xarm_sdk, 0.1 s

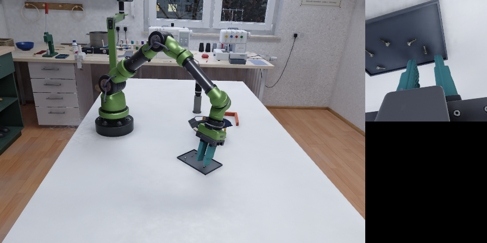R 366 -323 39, -21 -16 -96, 59 -81 0, 26. Camera 222 -1189 571, 7 91 -41, 100 -5 4
arm.set_servo_cartesian([365.8, -323.1, 38.8, 179.8, 15.5, 36.2])
arm.set_gripper_position(236)

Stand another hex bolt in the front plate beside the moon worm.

arm.set_servo_cartesian([365.5, -324.3, 36.7, 179.6, 15.5, 36.8])
arm.set_gripper_position(219)
